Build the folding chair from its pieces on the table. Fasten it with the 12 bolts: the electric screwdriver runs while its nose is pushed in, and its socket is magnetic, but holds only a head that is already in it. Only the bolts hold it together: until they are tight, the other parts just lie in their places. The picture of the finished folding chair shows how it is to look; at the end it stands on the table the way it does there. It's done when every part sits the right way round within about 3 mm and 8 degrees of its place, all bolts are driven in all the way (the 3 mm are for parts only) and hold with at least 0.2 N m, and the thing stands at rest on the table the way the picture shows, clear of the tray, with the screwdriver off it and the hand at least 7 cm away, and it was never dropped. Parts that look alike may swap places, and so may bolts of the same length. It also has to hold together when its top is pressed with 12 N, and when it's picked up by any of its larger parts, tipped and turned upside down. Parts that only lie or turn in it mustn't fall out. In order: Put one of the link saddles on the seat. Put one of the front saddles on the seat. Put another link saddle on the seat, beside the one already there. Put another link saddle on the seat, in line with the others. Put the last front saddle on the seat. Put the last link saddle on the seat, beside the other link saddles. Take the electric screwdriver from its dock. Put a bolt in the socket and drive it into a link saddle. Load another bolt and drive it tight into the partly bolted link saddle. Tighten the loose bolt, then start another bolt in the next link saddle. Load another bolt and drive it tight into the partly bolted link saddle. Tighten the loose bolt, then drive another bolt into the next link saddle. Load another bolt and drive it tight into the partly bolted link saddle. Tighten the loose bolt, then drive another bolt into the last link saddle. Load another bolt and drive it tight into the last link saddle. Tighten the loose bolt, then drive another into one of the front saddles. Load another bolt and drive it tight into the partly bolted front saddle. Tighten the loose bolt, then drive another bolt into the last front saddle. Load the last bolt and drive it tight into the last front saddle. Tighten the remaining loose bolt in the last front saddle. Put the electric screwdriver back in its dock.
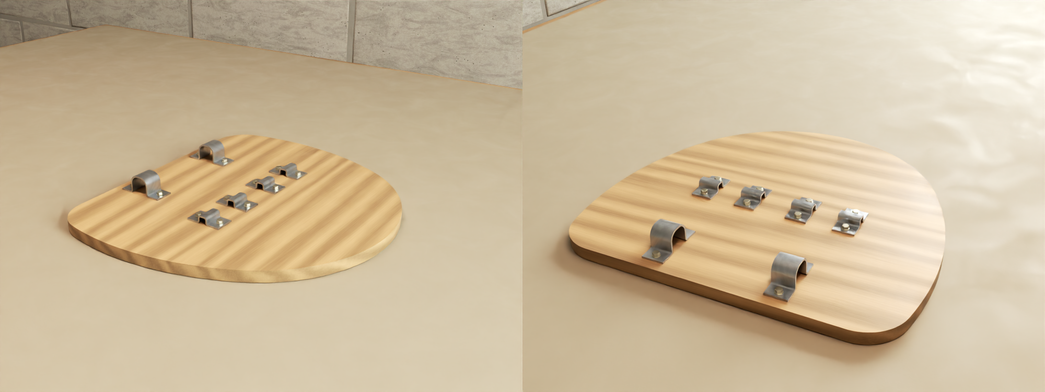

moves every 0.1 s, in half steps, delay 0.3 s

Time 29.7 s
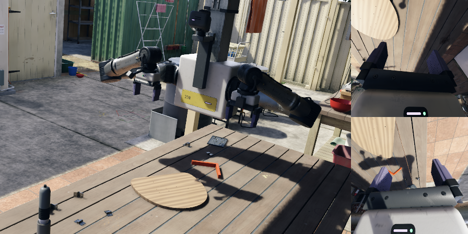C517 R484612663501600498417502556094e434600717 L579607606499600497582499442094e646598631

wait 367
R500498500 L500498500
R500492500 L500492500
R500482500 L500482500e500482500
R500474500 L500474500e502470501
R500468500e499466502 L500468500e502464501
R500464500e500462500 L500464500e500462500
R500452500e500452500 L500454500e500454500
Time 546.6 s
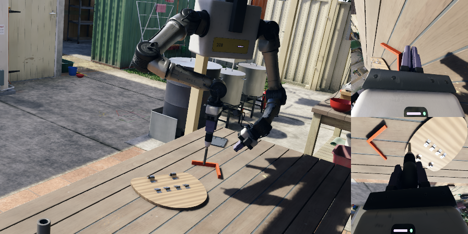C517 R559634653501600501466501406032e483570659 L604680717440579510576561478002e660620779

R578478570500512500500 L515492448461556518500
R578478572501514498500 L512490451461556518500
R578478575501514498500 L510488454461556521500
R578478575500514500500 L510490457460554522500
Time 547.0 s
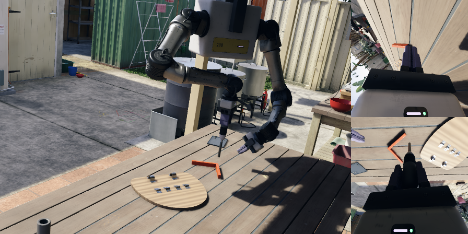C517 R576630668501600501457501410032e499576656 L607678704435574516549557434002e662617766

R578478575500514500500e600522511 L509490459460552522500
R573480569500512500500 L506490462459552521500
R567482561501512498500 L504488465459552524500
R550486546501510498500 L502490471463546522500
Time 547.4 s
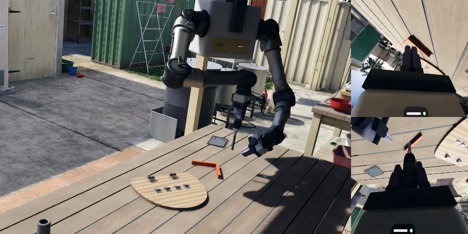C517 R593625684501600501447501415032e520582658 L610677693431569522509538408002e661614754

R534490531500506500500 L500490477467540520500
R518494516 L501494483476528515500
L500496487484518508500
L499498494492510504500
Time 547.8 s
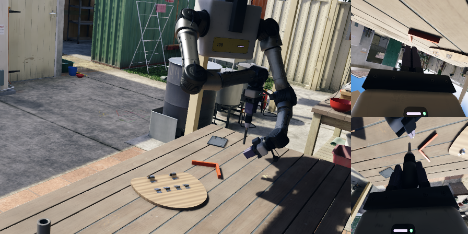C517 R605622696502600501441502419032e534585661 L610674685429565528471510405002e659611746

hold
hold
hold
hold
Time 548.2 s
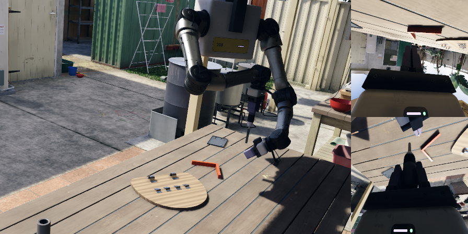C517 R607622697501600501440501420032e535585661 L610674683429563531459498409002e658611744

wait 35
R500500497
R499500492
R496500482500502500500
R493502470
R491506463500502500500
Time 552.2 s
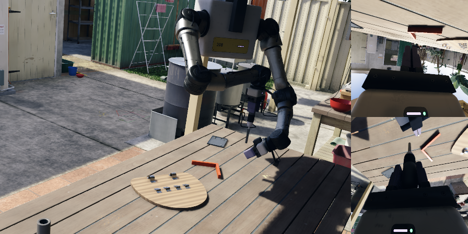C517 R607622697501600501441502420032e535585661 L610674683429563531459498409002e658611744

R489508461500504500500
R492510468
R494512478
R499512489
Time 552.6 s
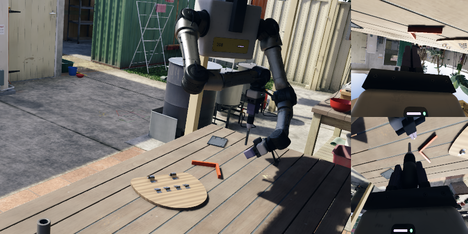C517 R605623690501600501439502421032e530584660 L610674683429563531459498409002e658611744

R500508497
R500504500
hold
hold
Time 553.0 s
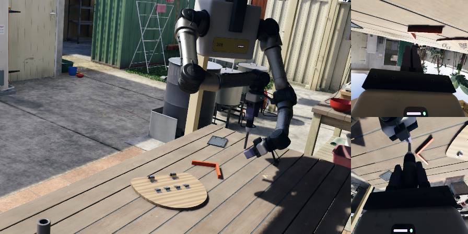C517 R604626686501600501439502421032e528584660 L610674683429563531459498409002e658611744

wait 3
R502500501
hold
hold
R500500500
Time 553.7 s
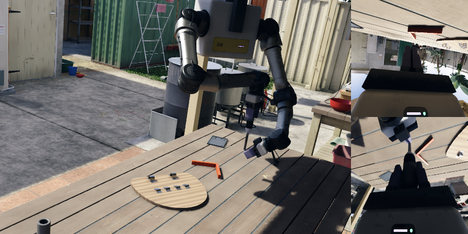C517 R604627686501600501439502421032e529584660 L610674683429563531459498409002e658611744

hold
R498502499
hold
R500500500
hold
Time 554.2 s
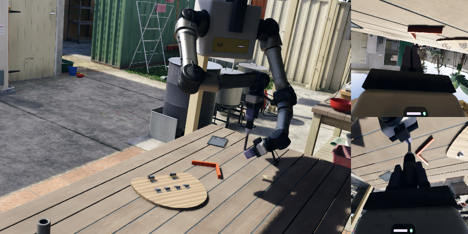C517 R604627687501600501439502421032e528585660 L610674683429563531459498409002e658611744

L501498498
R500500500500488500500
R498500499500466500500
R498500499500470500500 L500500500
R498500499502510501500e501498498 L500500500499500502500
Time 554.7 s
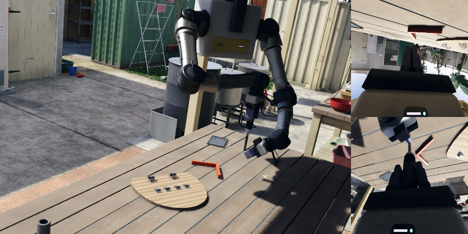C517 R604627686501600501439501421032e529584660 L610674683429563531459498409002e658610744

R500500500502546501500
R502500501499560502500
R502500501499538502500
R500500500500490500500
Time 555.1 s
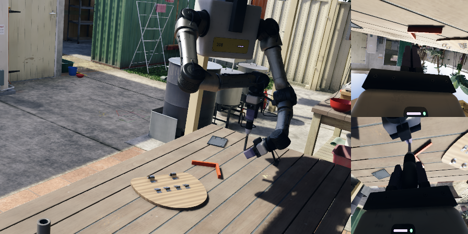C517 R604628686502600501443502418032e528584660 L610674683429563531459498409002e658611744

R500498500500464500500 L500500497500500500490
R498498499502476501500
R500498500 L500500500
L502500501500500500504
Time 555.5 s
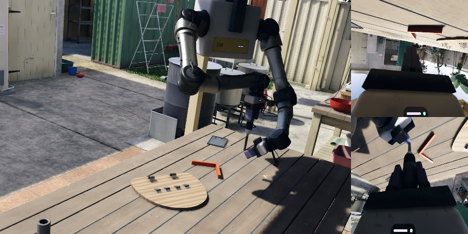C517 R604628687502600500433501425032e528585660 L610674683429563531459498409000e658611744

hold
hold
hold
hold
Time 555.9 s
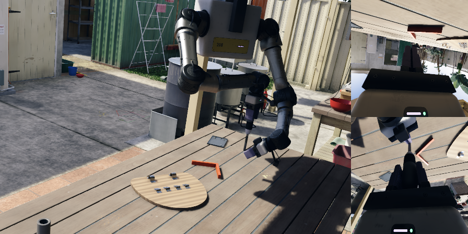C517 R604628686501600501438501421032e528585660 L610674683429563531459498409002e658611744

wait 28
L500500500500500500514
L500500500500500500510
hold
hold
hold
hold
hold
R501494498 L504502498
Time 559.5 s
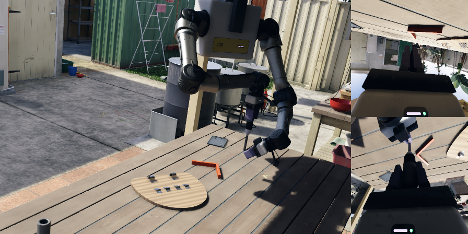C517 R604628687501600501438502421032e529585660 L610674683429563531459498409012e658611744

R500486500 L512502494
R492480494498498499500 L522502491
R479478481498496499500 L533504490500502497510
R458486463500492500500 L540516498496510492500
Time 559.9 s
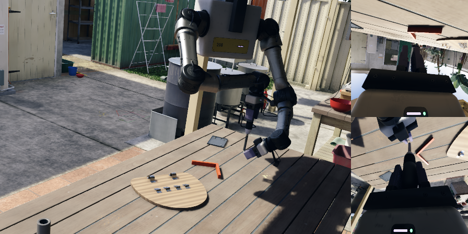C517 R604627687501600501438502421032e529584660 L611674683429563531459498409012e658610743

R439498448500490500500 L541526512491518486500
R425510437500488500500 L536536535484528478500
R420516434500486500500e407470489 L526540558479540471500
R415518433500484500500 L518538572475548471500
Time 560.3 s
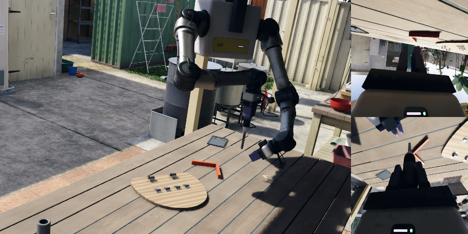C517 R596624679502600501442501418032e519581657 L619677682434568533453497412020e660609742

R411518432499486502500 L512532577472552471500
R410518434500486503500 L508524579472556474500
R411518435500486500500 L504518581473558477500
R414518434500486500500 L499510577473560482500
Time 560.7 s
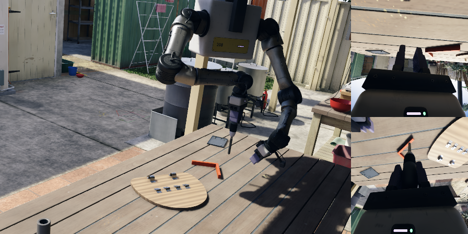C517 R578628665501600501451501413032e499575656 L623684696463585536426496433022e667609750

R414518432500486500500 L492506577475562486500
R417518431500486500500e438468515 L483504578476562489500
R417520431499486502500 L476504580475564493500
R417520434499486502500 L470504583476564499500
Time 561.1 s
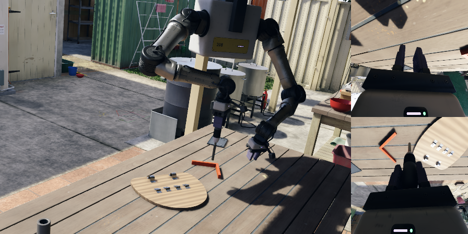C517 R559633651501600501461502408032e481569660 L621686712490595528404498473022e674609760

R419520435500486500500 L464504586479562501500
R418516432500486500500 L456502587481562505500
R417512431499486502500 L452500586481560508500
R418512430499486502500 L449500587481558511500
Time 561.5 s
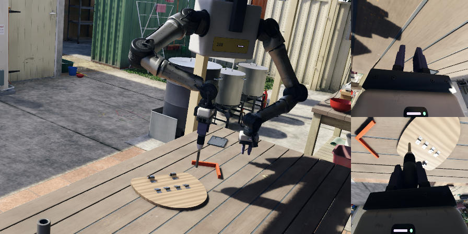C517 R541637636501600502471502404032e471564663 L614686731502599512402500520022e678608768

R415516430500486500500e480484507 L449500590482556514500
R417518434500486500500 L448498588483552515500
R420516436497486500500 L448498588485550516500
R438514450499488502500 L446498590485548519500
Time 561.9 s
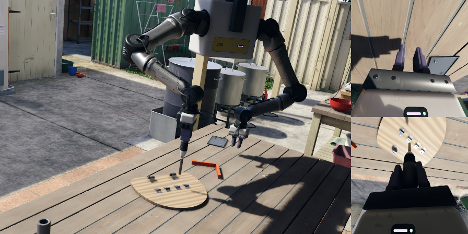C517 R523641622501600502481502402032e465561666 L603686750497600498420499560022e679609775

R457510467500492500500 L448498591485544519500
R478504483 L447502593487542520500
L447508593487540523500
L450510588489538521500
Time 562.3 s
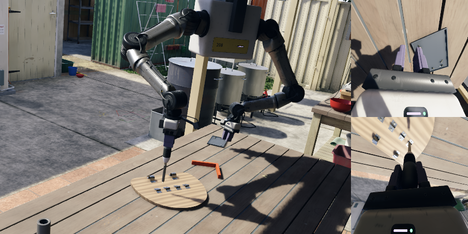C517 R509644611501600502490502401032e464561666 L592685771481598490446498584022e678610781

L458512578491532518500
L466512557493524515500
L477508540496516512500
R501498498 L489504521498508506500
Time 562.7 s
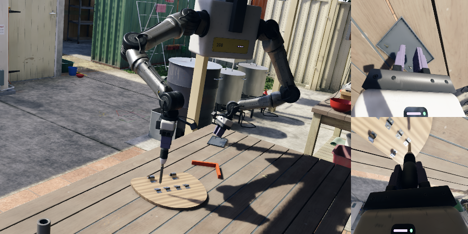C517 R508645610501600501490502401032e464560667 L582687790464593490471500596022e675612787

hold
hold
L500500497500500500500
hold
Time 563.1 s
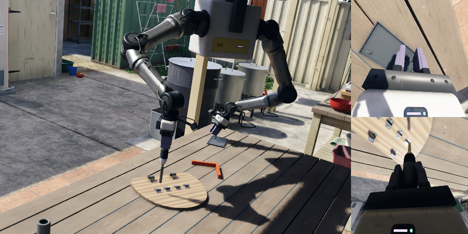C517 R508645610501600501490502401032e464561666 L578688796458590491479500598022e673613789

hold
hold
hold
hold
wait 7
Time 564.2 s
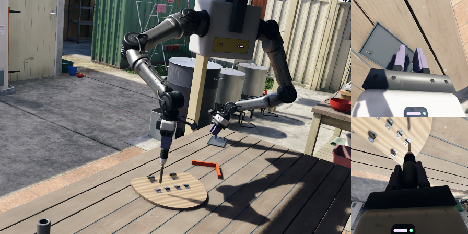C517 R508645610501600501490502401032e464561666 L578688796458590491479500598022e673613789

hold
hold
hold
hold
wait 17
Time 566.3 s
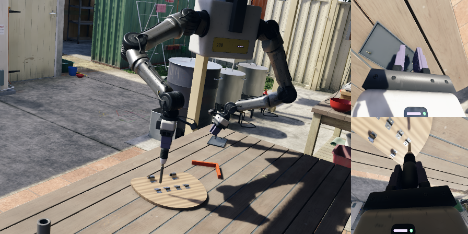C517 R508645610501600501490502401032e464561666 L578688796458590491479500598022e673613789

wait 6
L500500500500500500494
R500502500
R500508500 L500502500
R500516500 L500506500
R502520501 L497508500500500500494
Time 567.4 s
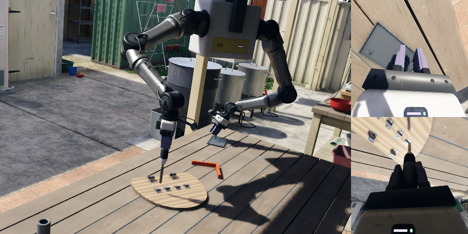C517 R508645610501600501490501401032e464561666 L578688796458590491479500598022e673613789

R500524503 L498508499
R500524503 L498508499
R500516500 L501510498
R500508497 L500512500
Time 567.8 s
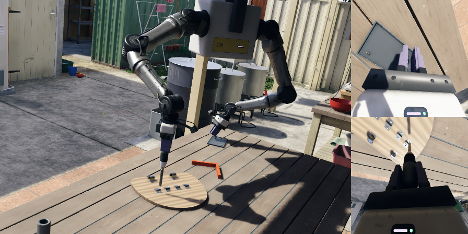C517 R509649610501600501490502400032e466563666 L578689796458590491479500598012e672614789

L500512500
R500500500 L500512500500500500503
R500500500 L500508500
R500502500 L498504499
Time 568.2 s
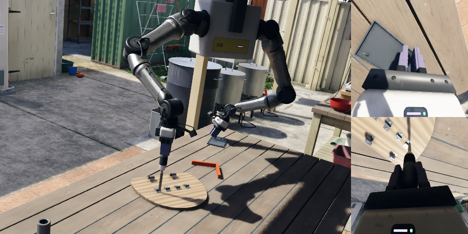C517 R508652610500600501490502400032e467564666 L578692796458590491479500598012e672614789

R500502500 L498504499
L500504500500500500495
R500500500 L500502500
R500502500 L500502500
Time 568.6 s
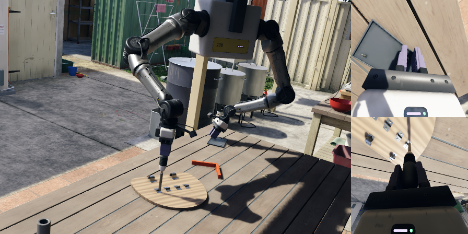C517 R508653610501600501490502400032e467565666 L578693796458590491479500598015e671615789

L500504500
hold
L498502499
R498498499 L498504499500500500497
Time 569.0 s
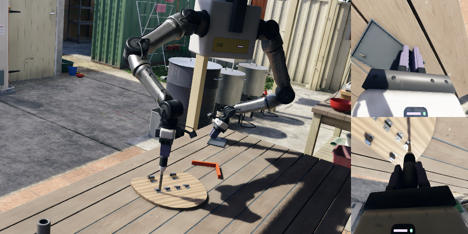C517 R509653611501600501490502400032e467565666 L578694796458590491479500598009e671615789

hold
L499504502500500500497
hold
hold
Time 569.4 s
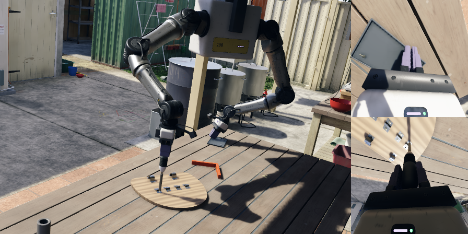C517 R509653610501600501490502401032e467565666 L578694796459591491479500598003e670615789

L500504500500500500504
hold
hold
hold
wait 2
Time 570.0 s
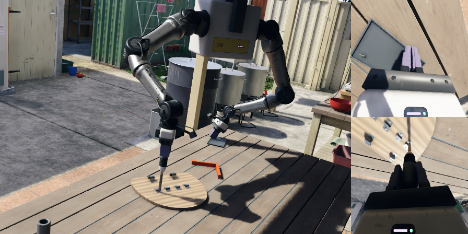C517 R508653610501600501490501401032e467565666 L578694796459590490479501598002e670615789

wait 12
R499500502 L500502500
R499504502 L500498500
R499506502 L498490499
R500508500 L498480499
R501506498 L500474500
R500508500 L502472501e512490507
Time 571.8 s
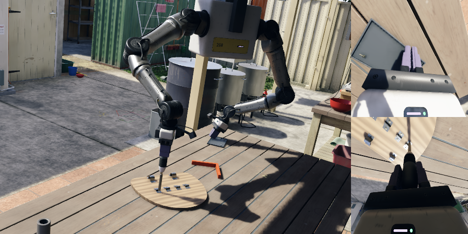C517 R508654611501600501490502401032e467565666 L578693796459591491479500598002e671615789

L502476501
L500482500
R502506501
hold
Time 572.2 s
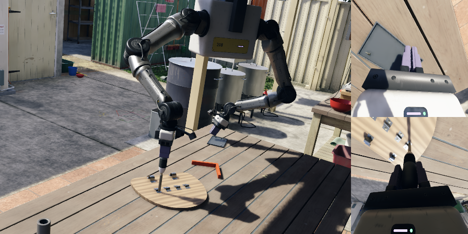C517 R508655611501600502490502401032e468566666 L578688796459591491479500598002e673613790

L502500501
hold
R502506501
hold
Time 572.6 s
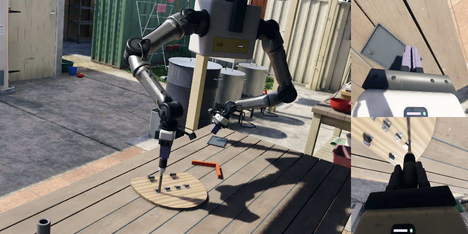C517 R508655610500600501490502401032e468566666 L578687796459591491479501598002e673613790

hold
hold
hold
hold
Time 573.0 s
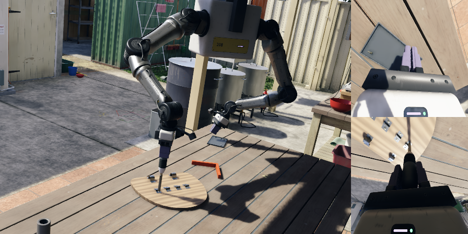C517 R508655610501600502490502401032e468566666 L578687796459591490479501598002e673613790

R502482504
R502452501
R498442499
R500454497
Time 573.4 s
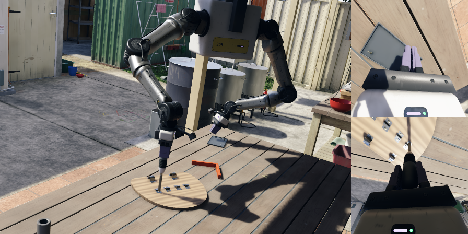C517 R509653611501600502490502401032e467565666 L578687796459591490479501598002e673613790

R501476498
R502490501e498490496
hold
hold
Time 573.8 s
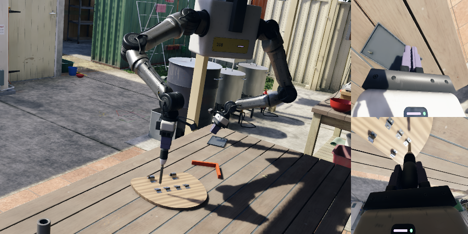C517 R508645610500600501490501401032e464561667 L578686796459591491479501598002e674613790

hold
L500500500
hold
hold
hold
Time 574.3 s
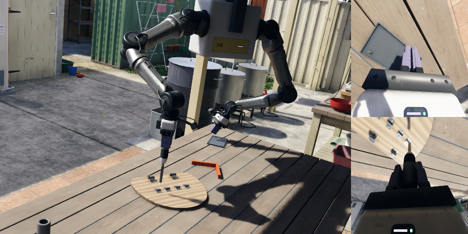C517 R508644611501600501490502401032e464560666 L578686796459591491479501598002e674613790

hold
hold
hold
hold
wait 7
